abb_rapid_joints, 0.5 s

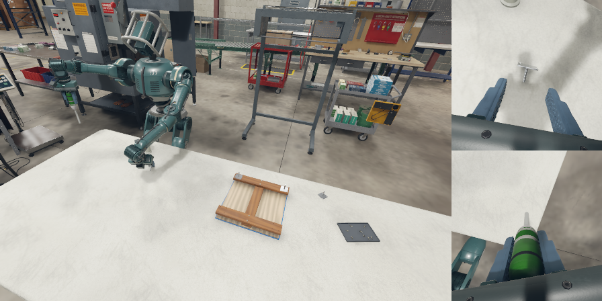R joints 100 71 -83 110 99 -105 11, 400 -340 1058, 0 0 -100, 50 -87 0, 31. L joints 73 19 -87 31 104 -107 -147, 505 225 833, -57 -20 -79, -34 94 0, 56. Torso joints 388. Base. Camera 1265 926 1595, -78 -26 -56, -34 94 4
T_ROB_R: MoveAbsJ [100.3,70.6,-82.8,110.4,99.4,-104.8,11.2], vmax, fine, tool0;
T_ROB_R: g_MoveTo 30.9;
T_ROB_L: MoveAbsJ [73.3,19.0,-87.2,31.2,103.8,-106.8,-147.0], vmax, fine, tool0;
T_ROB_L: g_MoveTo 55.5;
Set_torso [388.0];
Set_base [0.0,0.0,0.0];

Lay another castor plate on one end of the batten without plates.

T_ROB_R: MoveAbsJ [100.4,70.6,-82.7,110.3,99.5,-104.9,11.3], vmax, fine, tool0;
T_ROB_R: g_MoveTo 0.0;
T_ROB_L: MoveAbsJ [71.6,21.4,-89.8,37.4,106.0,-103.1,-144.6], vmax, fine, tool0;
T_ROB_L: g_MoveTo 18.5;
Set_base [0.0,-0.2,0.0];
